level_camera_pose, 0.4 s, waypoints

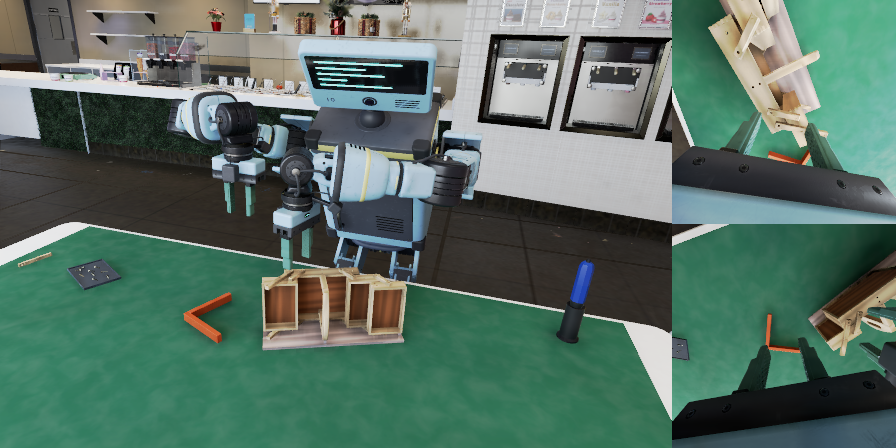R -211 364 969, -1 100 0, 94 1 -34, 40. L -71 442 880, 0 100 -1, -51 -1 -86, 61. Base. Camera 1386, 1 38 93, 100 -3 0
R447591492499600500594501466040 L482610470500600499449499414061 B500500500

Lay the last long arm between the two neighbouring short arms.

R447591492500600500594500466040 L482611470 B510475500
